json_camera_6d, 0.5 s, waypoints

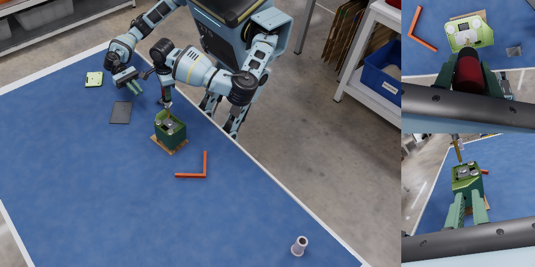R -278 -186 1615, 64 71 -28, -75 51 -41, 14. L -137 -160 1432, -1 63 78, -35 -73 58, 37. Base. Camera 1329, 1 -63 -78
{"right": {"position": [-0.278, -0.186, 1.615], "rotation": [0.151, -0.476, -0.867, -0.752, 0.514, -0.413], "gripper": 0.014}, "left": {"position": [-0.137, -0.160, 1.432], "rotation": [-0.936, 0.268, -0.227, -0.351, -0.732, 0.584], "gripper": 0.037}, "base": [0.000, 0.000, 0.000]}

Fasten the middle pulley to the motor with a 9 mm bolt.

{"right": {"position": [-0.278, -0.186, 1.616], "rotation": [0.152, -0.474, -0.867, -0.752, 0.514, -0.413], "gripper": 0.014}, "left": {"position": [-0.131, -0.156, 1.430], "rotation": [-0.945, 0.249, -0.210, -0.326, -0.739, 0.590], "gripper": 0.027}, "base": [0.000, 0.000, 0.000]}
